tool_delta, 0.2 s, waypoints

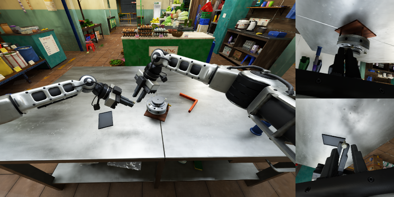R -51 327 398, -48 87 -8, 58 25 -78, 26. L -86 364 393, 76 64 13, -17 0 98, 5. Base. Head 0 40. Camera 496, 0 64 77, 100 0 0

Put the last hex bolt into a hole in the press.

R499500514499501510494 L500500500501500499495 B500500500 E503500
